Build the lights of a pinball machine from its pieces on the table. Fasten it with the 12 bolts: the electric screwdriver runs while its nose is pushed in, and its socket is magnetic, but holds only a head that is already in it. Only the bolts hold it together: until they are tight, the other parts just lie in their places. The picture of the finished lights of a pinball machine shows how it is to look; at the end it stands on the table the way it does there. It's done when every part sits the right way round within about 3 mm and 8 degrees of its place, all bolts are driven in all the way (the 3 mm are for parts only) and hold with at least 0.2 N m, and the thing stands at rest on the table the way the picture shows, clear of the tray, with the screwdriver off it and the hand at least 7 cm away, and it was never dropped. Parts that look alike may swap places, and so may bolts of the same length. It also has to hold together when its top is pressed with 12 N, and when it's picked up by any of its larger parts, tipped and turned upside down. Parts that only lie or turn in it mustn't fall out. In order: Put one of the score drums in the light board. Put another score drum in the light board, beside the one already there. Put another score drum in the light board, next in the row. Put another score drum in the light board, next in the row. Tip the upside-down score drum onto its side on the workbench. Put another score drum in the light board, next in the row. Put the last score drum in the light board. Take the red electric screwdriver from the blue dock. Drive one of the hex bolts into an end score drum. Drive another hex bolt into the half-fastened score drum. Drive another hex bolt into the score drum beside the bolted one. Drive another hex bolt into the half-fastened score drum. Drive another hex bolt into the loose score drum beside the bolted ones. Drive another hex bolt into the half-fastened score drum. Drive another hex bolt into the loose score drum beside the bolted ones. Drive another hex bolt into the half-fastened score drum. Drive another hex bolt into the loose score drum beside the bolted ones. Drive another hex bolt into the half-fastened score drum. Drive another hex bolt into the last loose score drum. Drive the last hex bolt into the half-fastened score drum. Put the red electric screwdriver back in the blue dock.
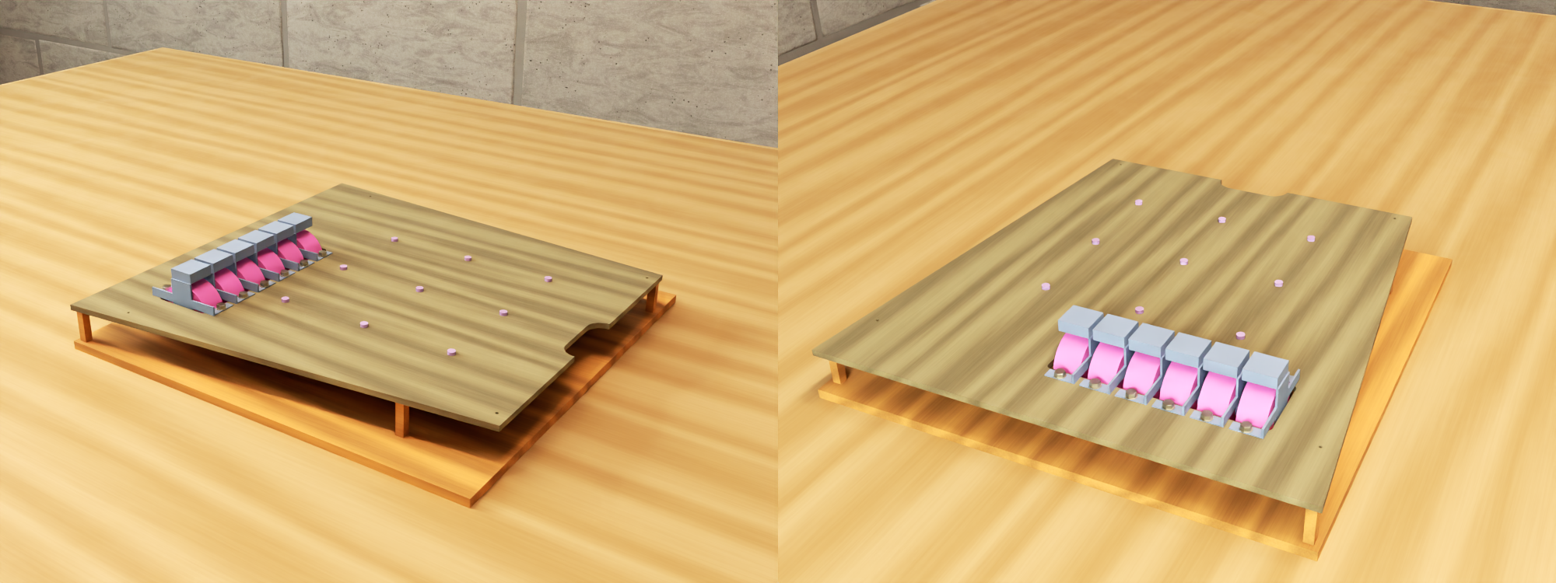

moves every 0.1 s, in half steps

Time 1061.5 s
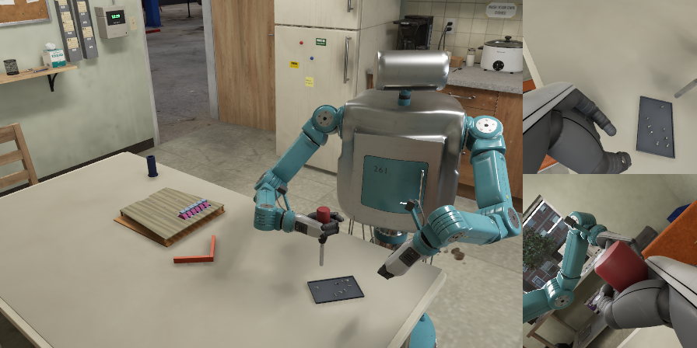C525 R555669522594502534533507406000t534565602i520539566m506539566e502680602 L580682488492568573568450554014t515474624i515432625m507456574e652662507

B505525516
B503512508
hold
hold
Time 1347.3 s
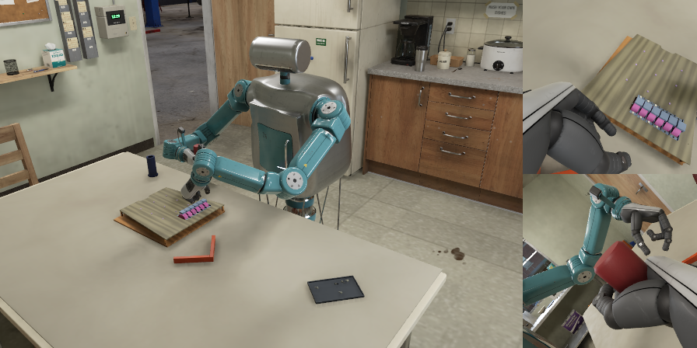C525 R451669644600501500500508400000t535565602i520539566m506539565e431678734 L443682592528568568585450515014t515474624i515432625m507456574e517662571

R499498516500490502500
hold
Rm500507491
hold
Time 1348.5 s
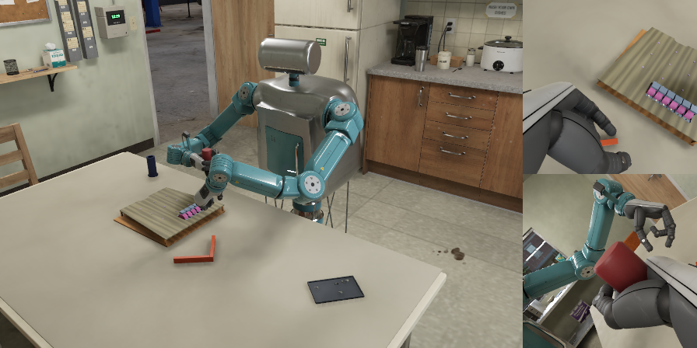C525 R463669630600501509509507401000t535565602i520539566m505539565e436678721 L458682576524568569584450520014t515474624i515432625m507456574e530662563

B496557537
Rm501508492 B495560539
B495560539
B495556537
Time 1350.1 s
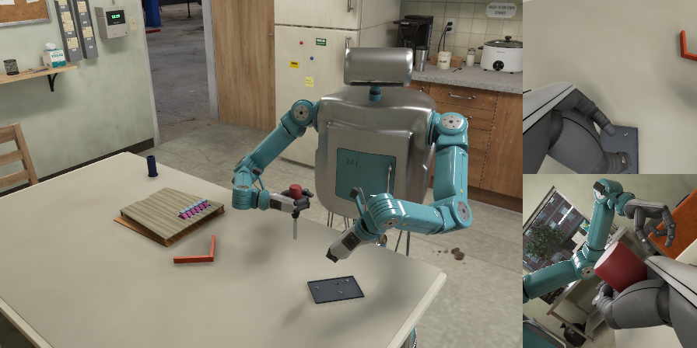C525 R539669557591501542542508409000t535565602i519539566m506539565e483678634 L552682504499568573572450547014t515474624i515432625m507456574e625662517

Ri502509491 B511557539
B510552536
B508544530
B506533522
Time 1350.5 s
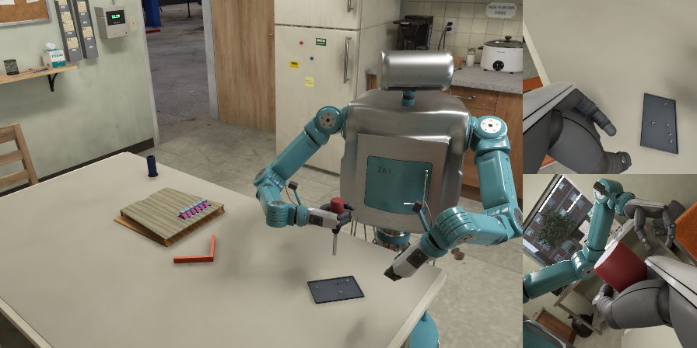C525 R564669537586501551551508414000t535565602i520539566m505539565e501678607 L583682487491568573567450555014t515474624i515432625m507456574e655662506

B504520514
B502508506
Rt499502499
hold
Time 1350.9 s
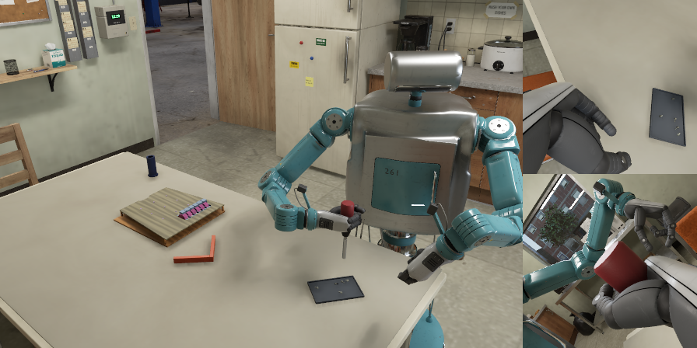C525 R568669535585501553552508415000t535565602i520539566m505539565e506678601 L588682484490568573566450556014t515474624i515432625m507456574e663662504

Rt499501499
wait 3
Rt500501500
hold
hold
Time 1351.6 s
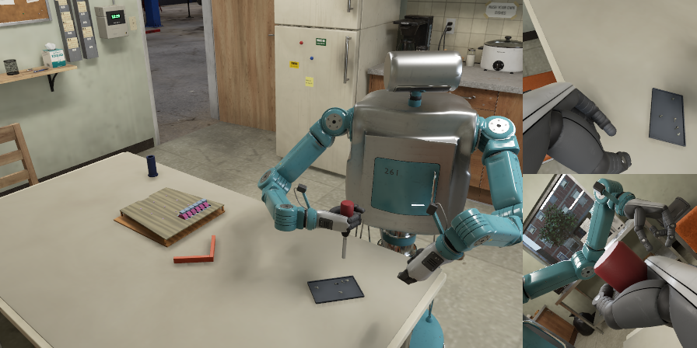C525 R568669535585501552552508415000t535565602i520539566m505539565e506678601 L588682484490568573566450556014t515474624i515432625m507456574e663662504

hold
Ri501509492
hold
hold
hold
hold
hold
hold
Rt499501499
hold
Rt499502498
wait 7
Ri501509491m500507491
hold
Rt500502500
hold
hold
Rt499502499
Rt499501499m500508492
hold
Rt500500499
hold
Rt500501499
hold
hold
Ri502509492
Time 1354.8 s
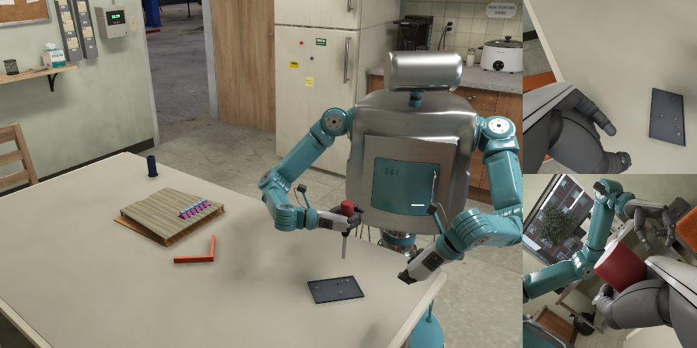C525 R568669535585501552552508415000t535565602i520539566m505539565e506678601 L588682484490568573566450556014t515474624i515432625m507456574e663662504

Rt499502499
Rm500508493
Rt500501500
hold
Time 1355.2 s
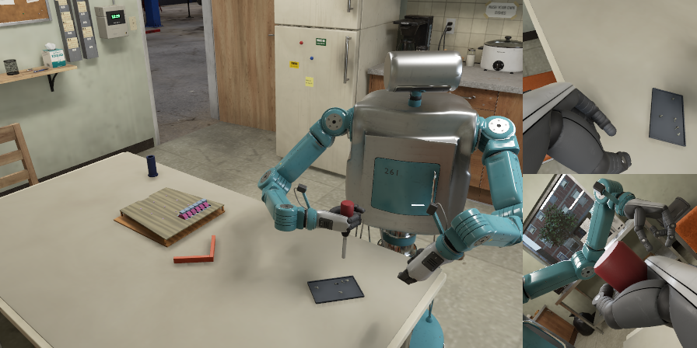C525 R568669535585501552552508415000t535564603i520539566m505539565e506678601 L588682484490568573566450556014t515474624i515432625m507456574e663662504

hold
hold
hold
Ri501509491
hold
hold
hold
hold
Ri501509492
hold
hold
Rt499501499
hold
hold
Rm500508492
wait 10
Ri500509491
hold
hold
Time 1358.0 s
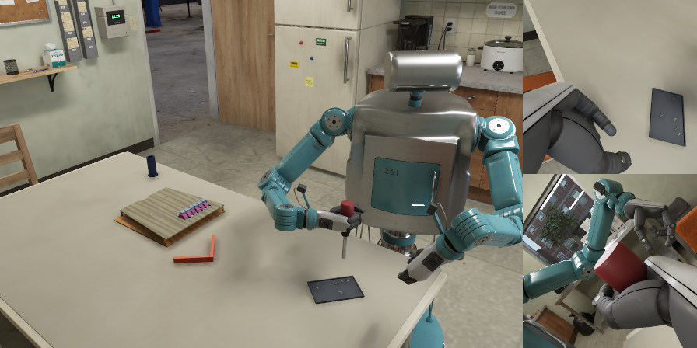C525 R568669535585501552552508415000t534565602i519539566m505539565e506678601 L588682484490568573566450556014t515474624i515432625m507456574e663662504

hold
hold
Ri502509491
hold
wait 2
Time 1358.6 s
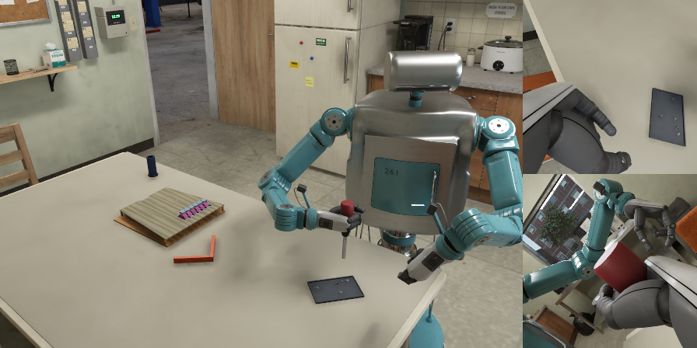C525 R568669535585501552552508415000t535565602i520539566m505539565e506678601 L588682484490568573566450556014t515474624i515432625m507456574e663662504

hold
Rt500502499
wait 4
Rt499502498
Rm500507491
hold
hold
Rt499501500
hold
Rt500500501
Rm500508492
hold
Rt500501499
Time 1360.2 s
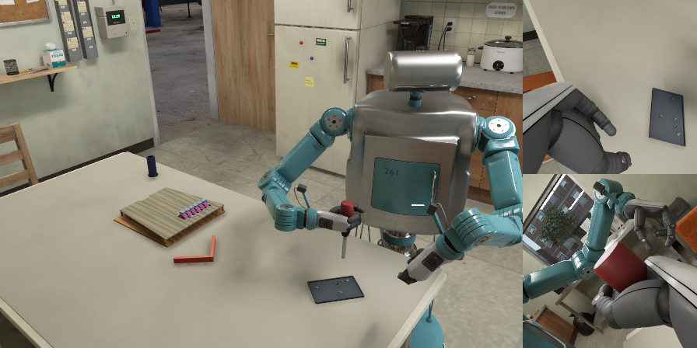C525 R568669535585501552552508415000t535564603i520539566m505539565e506678601 L588682484490568573566450556014t515474624i515432625m507456574e663662504

Re484484499
Re469466497
Rt499501499e465458498
Re467458495
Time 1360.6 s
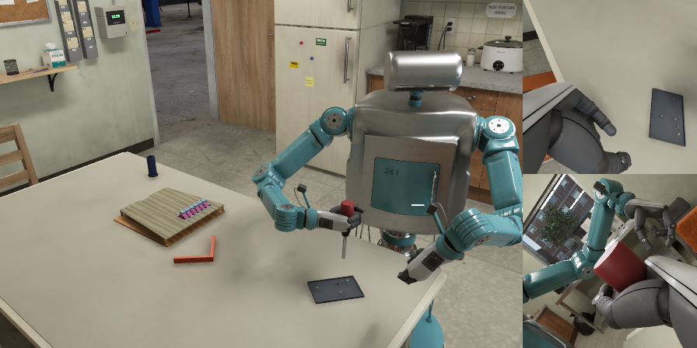C525 R568669535585501553552508415000t535565602i520539566m505539565e501672601 L588681484490568573566450556014t515474624i515432625m507456574e663662504

Rt499502498e468458493
Re477468496
hold
Rt500501500
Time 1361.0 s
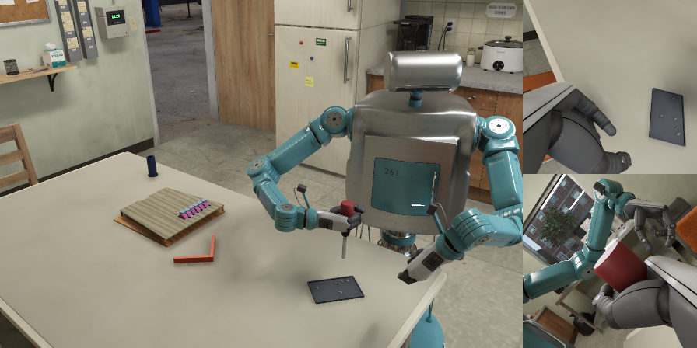C525 R568669535585501552552508415000t535565602i520539566m505539565e497666600 L588682484490568573566450556014t515474624i515432625m507456574e663662504

hold
Rm501508493
Ri501509492
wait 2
Rm500508492
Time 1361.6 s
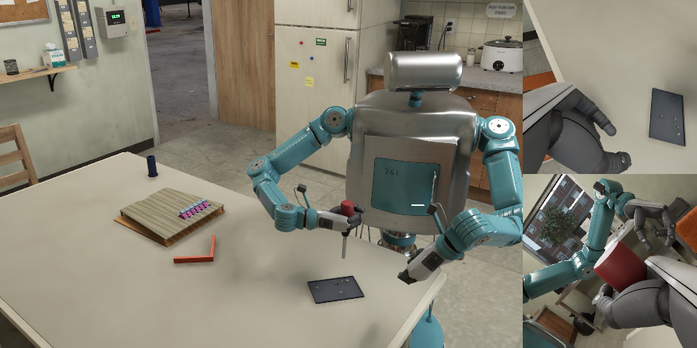C525 R568669535585501552552508415000t535565602i520539566m506539565e497666600 L588682484490568573566450556014t515474624i515432625m507456574e663662504

R497504494500510500500
R494508489500524500500t499501499
R491510485498532502500
R489510486498534502500
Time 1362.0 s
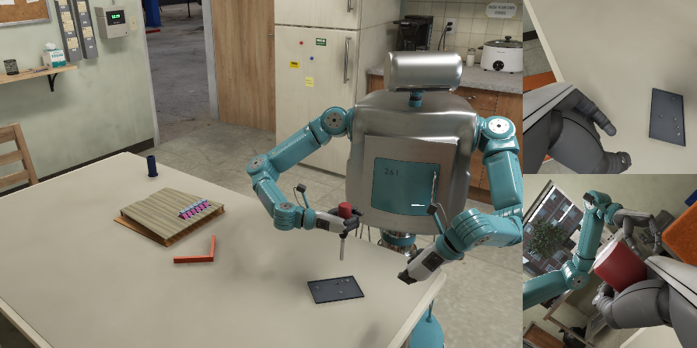C525 R567670532592501540540508408000t535565602i520539566m506539565e496666605 L588682484490568573566450556014t515474624i515432625m507456574e663662504

R489512482498536500500
R488512480500536500500
R488512480500536500500
R489510482500536500500m499508492
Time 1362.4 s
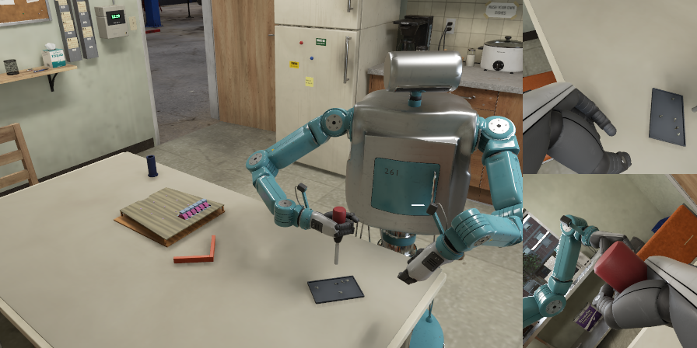C525 R565673527599501514514508401000t535565602i520539566m506539565e496666613 L588682484490568573566450556014t515474624i515432625m507456574e663662504

R489510482500536500500
R487510482498536502500e514512536
R484510480500536502500
R484512480500536500500
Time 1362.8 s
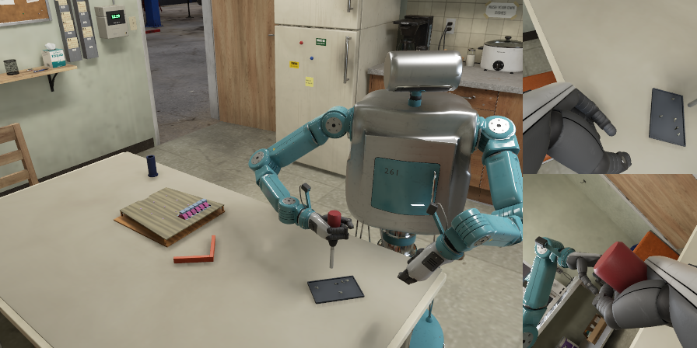C525 R562675522599501488488508401000t534565602i520539566m505539565e498667621 L588681484490568573566450556014t515474624i515432625m507456574e663662504

R483512481500536500500i502508491
R483512481500536500500m501508492
R481510481500536502500
R481510481498536502500
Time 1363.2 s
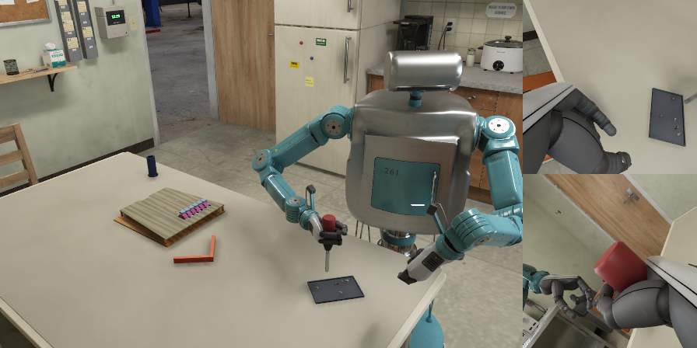C525 R557678517592501462462508408000t535565602i521539566m506539565e501670626 L588682484490568573566450556014t515474624i515432625m507456574e663662504

R478512479500536500500
R478512479500536500500
R479512481500536502500
R477512482500536502500
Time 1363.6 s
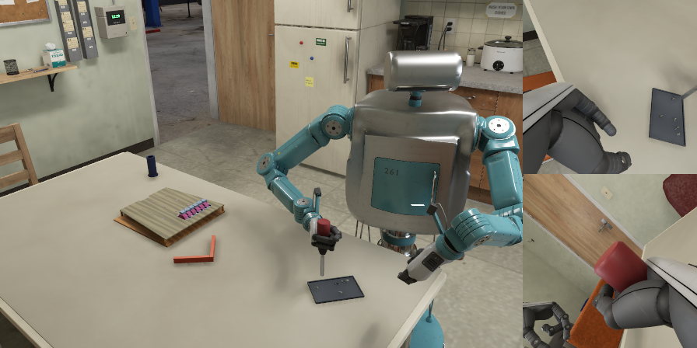C525 R552680511579500439439507421000t535565602i521539566m506539565e505674627 L588682484490568573566450556014t515474624i515432625m507456574e663662504

R479518485500532500500
R484526489500528500500i501509491
R488526492500518502500
R495522497
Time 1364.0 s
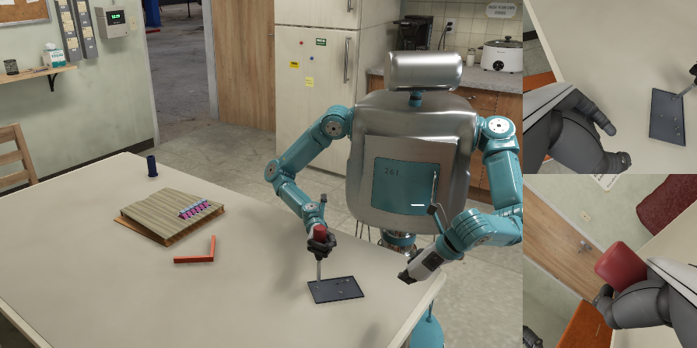C525 R548685508566500425425507435000t535565602i520539566m506539565e512681628 L588682484490568573566450556014t515474624i515432625m507456574e663662504

R498516500502502500500
R500512500
hold
R500502500
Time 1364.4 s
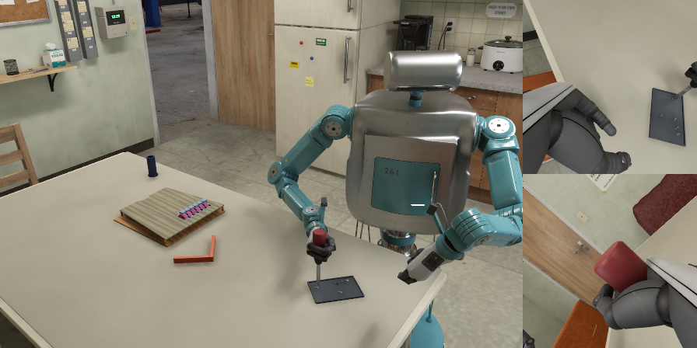C525 R547688508565500424424508435000t535565602i520539566m506539565e515682628 L588682484490568573566450556014t515474624i515432625m507456574e663662504

Rm499508492
Ri501509491
hold
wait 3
Rm501507491
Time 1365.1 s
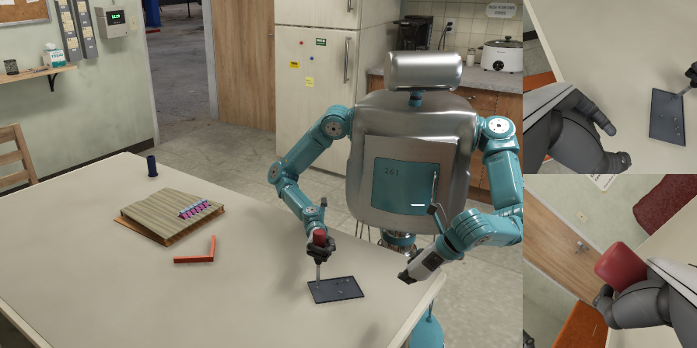C525 R547688508565500424424508435000t534565602i520539566m505539565e515682628 L588682484490568573566450556014t515474624i515432625m507456574e663662504

hold
hold
Rm500508492
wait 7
Ri501509492
hold
hold
hold
hold
hold
Rm500508493
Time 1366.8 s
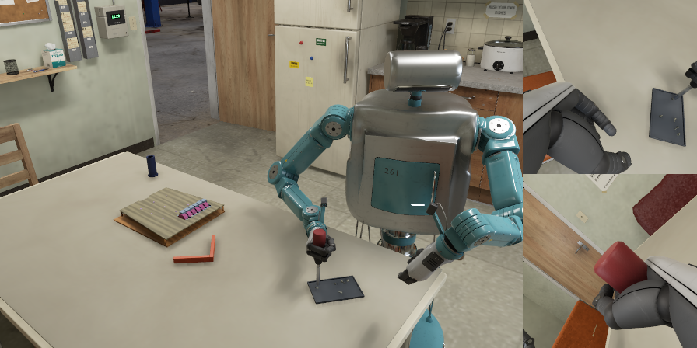C525 R547688508565500424424508435000t534565602i520539566m505539565e515682628 L588682484490568573566450556014t515474624i515432625m507456574e663662504

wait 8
Rm501508492
hold
Rt500502499
Rt500501500
hold
hold
Rm500508492
hold
hold
hold
R500502500
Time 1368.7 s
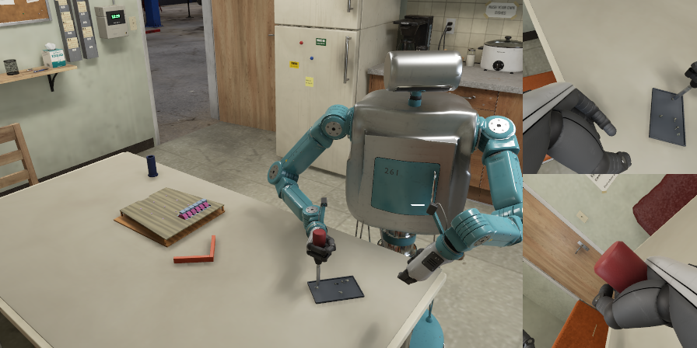C525 R547688508565500424424508435000t535565603i520539566m506539565e515682628 L588682484490568573566450556014t515474624i515432625m507456574e663662504

R500508498500498502500
R500512498
R500514500
R500510502m499508492
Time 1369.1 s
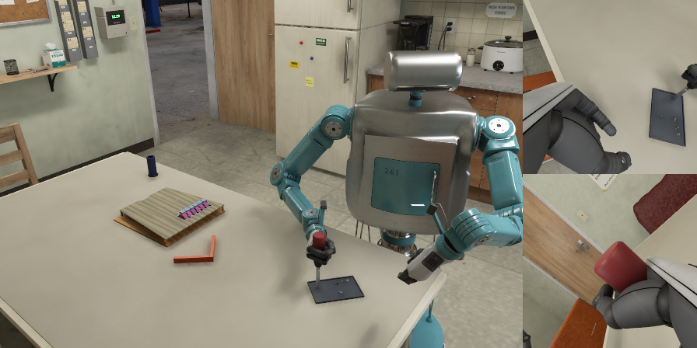C525 R547690508566500425425507435000t535565603i520539566m506539565e517684629 L588682484490568573566450556014t515474624i515432625m507456574e663662504

R500504500
Ri502508491
hold
hold
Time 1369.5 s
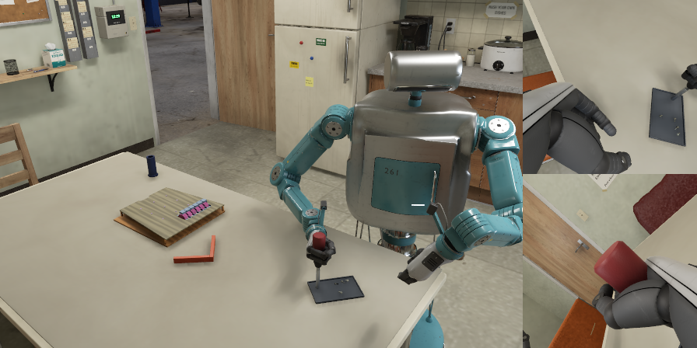C525 R547691508566501424425507435000t535565603i521539566m505539565e517684629 L588682484490568573566450556014t515474624i515432625m507456574e663662504

hold
hold
Ri501509491m500507491
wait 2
Rm501508492
Ri501509491
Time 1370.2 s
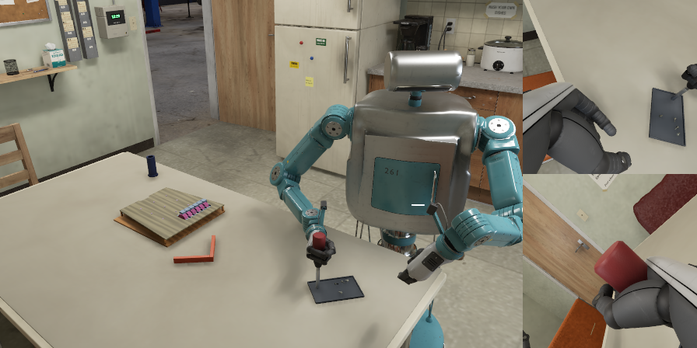C525 R547691508566501424425507435000t535565603i520539566m505539565e516684629 L588682484490568573566450556014t515474624i515432625m507456574e663662504

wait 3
Rm500508492
hold
R502502502500494500500
R507502503500480500500
R509502503500470500500
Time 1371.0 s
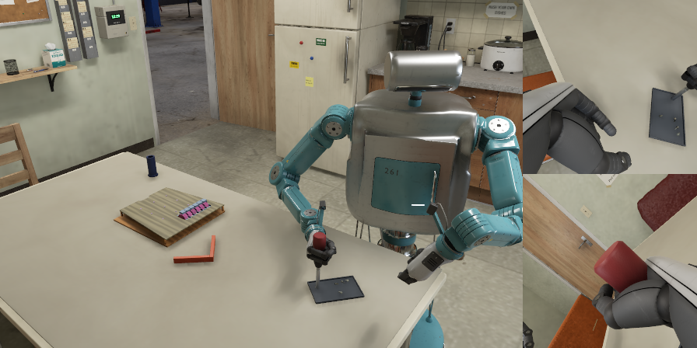C525 R548691508570501429429507430000t535565603i520539566m506539565e515683628 L588682484490568573566450556014t515474624i515432625m507456574e663662504

R507500505500464498500
R507500505500462498500
R507502505500462500500i500509492m499508492
R505502505500462500500
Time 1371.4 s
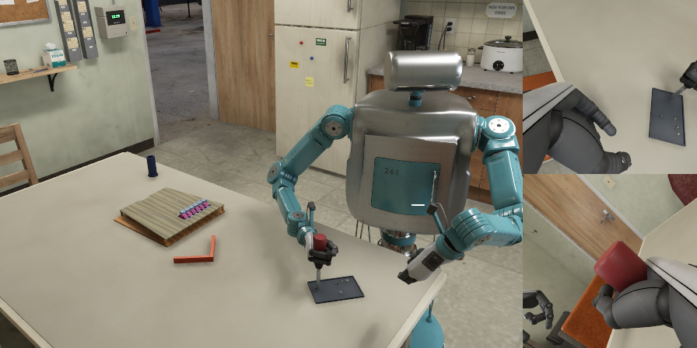C525 R551691510587502450450507414000t535565603i520539566m506539565e514683626 L588681484490568573566450556014t515474624i515432625m507456574e663662504

R503500506500462498500
R503500506500462498500
R503502506500462498500
R503502506500462500500
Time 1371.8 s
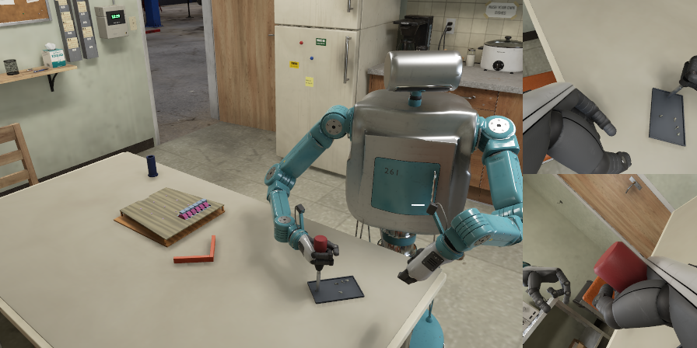C525 R552691512597501475475508403000t535565603i520539566m505539565e511682619 L588682484490568573566450556014t515474624i515432625m507456574e663662504

R501500506500462498500t499501499i502508491
R499500506500462498500m501508492
R499500506500462498500
R499502506500462500500t500501499
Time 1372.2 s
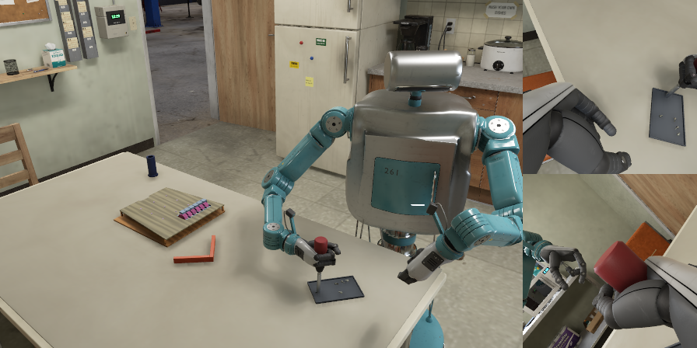C525 R552691515600501503503508400000t535565602i520539566m506539565e509681609 L588682484490568573566450556014t515474624i515432625m507456574e663662504

R497500507500462500500
R495500505500462498500
R494500503500462498500
R494502503498462500500
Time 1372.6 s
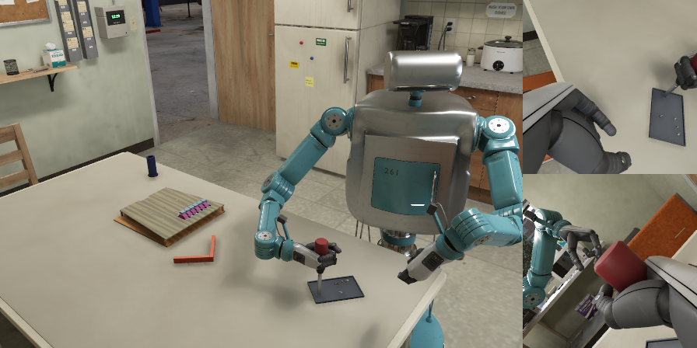C525 R551691517595501530530508405000t535565602i520539566m506539565e509679596 L588682484490568573566450556014t515474624i515432625m507456574e663662504

R494502503500462500500
R492500501500462500500
R492500501500462500500
R492500499500466498500
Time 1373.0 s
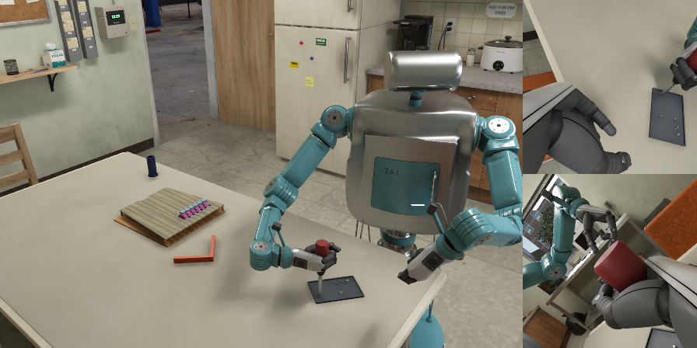C525 R549691519584501555555508417000t535565602i520539566m506539565e511675580 L588682484490568573566450556014t515474624i515432625m507456574e663662504

R491502495500474500500
R493502493500484500500m499508492
R492500491
R495500493i500509491
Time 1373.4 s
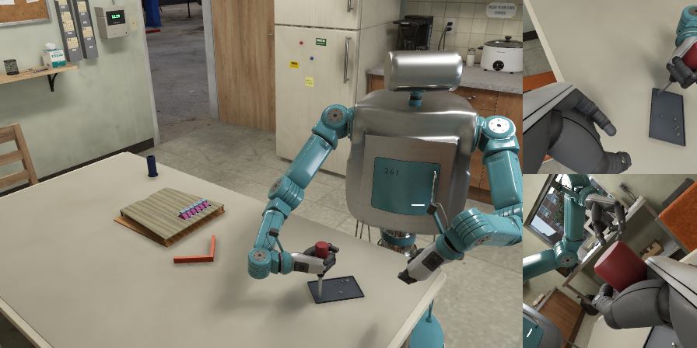C525 R547691518576500565565508424000t535565602i520539566m505539565e515671570 L588682484490568573566450556014t515474624i515432625m507456574e663662504

hold
R500502498
hold
hold
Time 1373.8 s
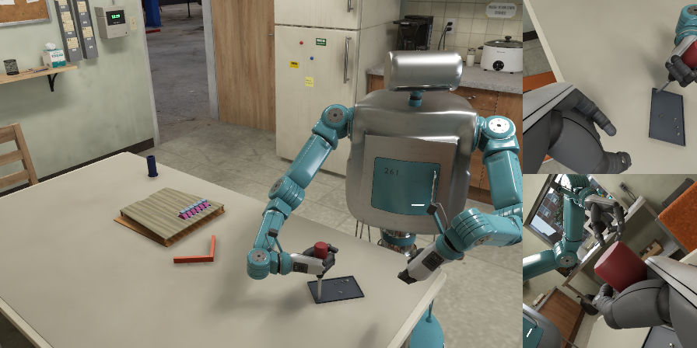C525 R547691518576500565565508424000t535565602i520539566m505539565e515670569 L588681484490568573566450556014t515474624i515432625m507456574e663662504

hold
Ri502509492m501508493
hold
Rt499501499
Rt499501500
R500500500500500500500
hold
hold
Rt500501499m500508492
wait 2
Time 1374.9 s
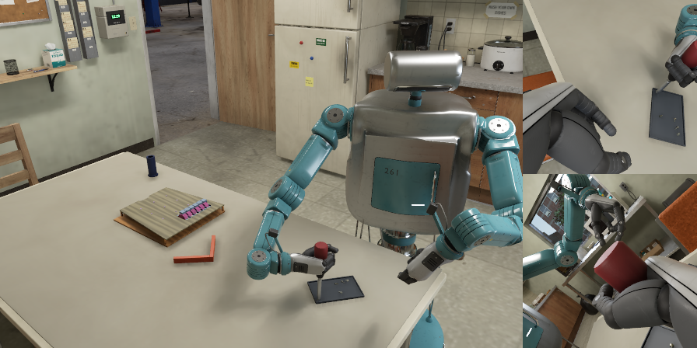C525 R547691518576501565565508424000t535565602i520539566m506539565e515670569 L588682484490568573566450556014t515474624i515432625m507456574e663662504

hold
hold
hold
hold
Ri501508491
hold
hold
Rm499508492
hold
hold
hold
Rm500508492
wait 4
Rm501508492
hold
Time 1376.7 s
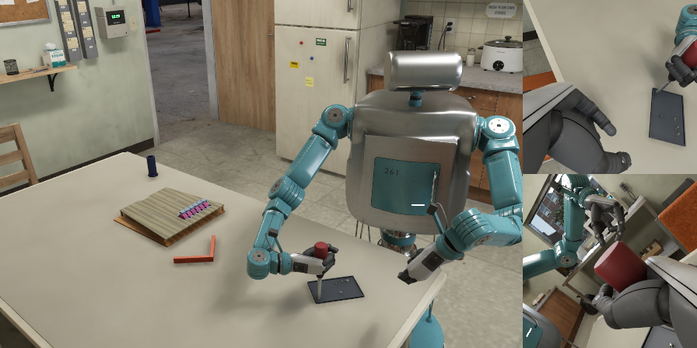C525 R547691518576501565565508424000t535565602i520539566m506539565e515670569 L588682484490568573566450556014t515474624i515432625m507456574e663662504

hold
hold
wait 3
Rm500508492
Ri501509492
